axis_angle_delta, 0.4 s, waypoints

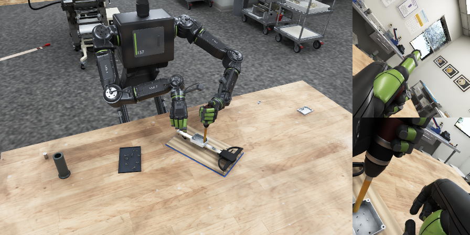R 554 12 92, 32 1 -95, 87 -39 29, 2, tips 18 35 106, 18 59 107, 6 44 74, -10 40 66, -22 39 60. L 592 34 226, -1 -99 13, -99 -1 -15, 0, tips 68 -94 80, 21 -38 74, 5 -32 68, -11 -30 66, -29 -44 75. Base. Camera 1404 -378 907, -73 30 -62, 37 93 1

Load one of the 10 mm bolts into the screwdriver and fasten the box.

right position: 0.0 0.0 0.0; gripper: 0.2; thumb: 0.0 0.1 0.0; index: 0.0 0.0 0.0; middle: 0.0 0.0 0.0; ring: 0.0 0.0 0.0; little: 0.0 0.0 0.0
left position: 0.0 0.0 -1.2; rotation: 0.71 0.71 0.02 0.4; thumb: -0.3 -0.2 0.0; index: 0.0 0.0 -0.4; middle: 0.0 -0.2 -0.5; ring: 0.0 -0.2 -0.4; little: 0.0 0.0 -0.1
base: 0.0 0.0 0.0
